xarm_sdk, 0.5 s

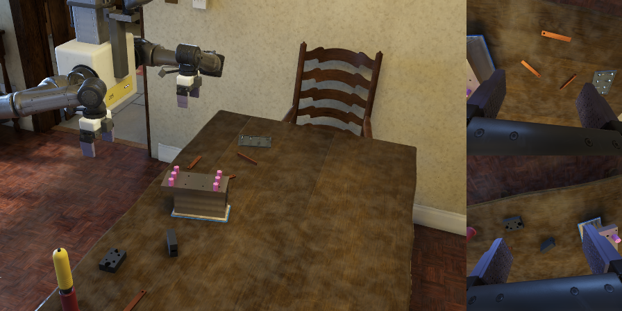R 333 -513 311, 0 0 -100, 0 100 0, 94. L 442 -80 309, 0 0 -100, 0 100 0, 94. Base. Camera 1130 -1586 1046, -27 82 -51, 94 34 4
right.set_servo_cartesian([333.3, -512.6, 310.9, -179.8, 0.0, -180.0])
right.set_gripper_position(850)
left.set_servo_cartesian([441.6, -80.1, 309.1, -180.0, -0.1, 179.9])
left.set_gripper_position(850)
base.move(0.0, 0.0, 0.0)

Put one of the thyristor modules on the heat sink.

base.move(14.2, -0.2, -3.0)
